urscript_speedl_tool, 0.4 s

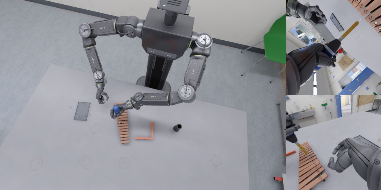R -217 1037 391, 61 64 -48, -68 10 -73, 4, tips 15 28 91, 15 51 92, 5 36 62, -8 34 56, -18 33 50. L -134 944 247, -45 16 -88, 86 -19 -47, 0, tips 14 -48 100, 18 -58 104, 4 -34 103, -10 -49 102, -23 -48 91. Base. Camera 1137, 5 92 40, 100 -5 0

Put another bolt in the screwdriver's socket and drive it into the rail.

speedl(in_tool([0.000, 0.000, 0.000, 0.00, 0.00, 0.00]), a=5) # right
rq_move(244) # right
set_thumb([0.000, 0.000, 0.000]) # right
set_index([0.000, 0.000, 0.000]) # right
set_middle([0.000, 0.000, 0.000]) # right
set_ring([0.000, 0.000, 0.000]) # right
set_little([0.000, 0.000, 0.000]) # right
speedl(in_tool([0.038, -0.004, 0.017, -0.01, -0.02, 0.03]), a=5) # left
rq_move(255) # left
set_thumb([0.000, 0.000, 0.000]) # left
set_index([0.000, 0.000, 0.000]) # left
set_middle([0.000, 0.000, 0.000]) # left
set_ring([0.000, 0.000, 0.000]) # left
set_little([0.000, 0.003, -0.001]) # left
set_base([0.000, 0.000, 0.000])
